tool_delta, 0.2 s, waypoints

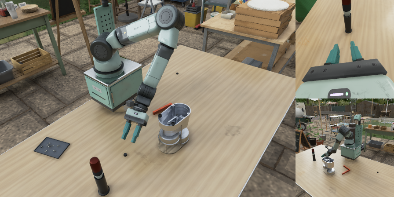R -119 715 638, -37 55 -75, -91 -3 42, 36. Camera 848, -3 62 79, 100 5 0

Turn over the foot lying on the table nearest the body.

R460525524500513504500
